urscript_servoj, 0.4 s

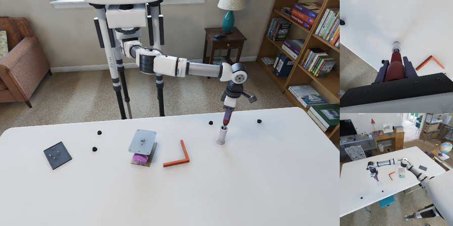R joints -13 102 -99 67 -75 86 18, 686 457 205, 0 1 -100, 86 -50 0, 37. Torso joints 648. Base. Camera 1331 127 851, -72 6 -69, 9 100 -1
servoj([-0.2207, 1.7869, -1.7322, 1.1622, -1.3060, 1.5060, 0.3132])
rq_move(170)
set_torso([0.648])
set_base([0.000, 0.000, 0.0000])

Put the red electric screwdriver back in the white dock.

servoj([-0.2166, 1.7535, -1.7537, 1.1806, -1.3297, 1.4678, 0.3238])
rq_move(254)
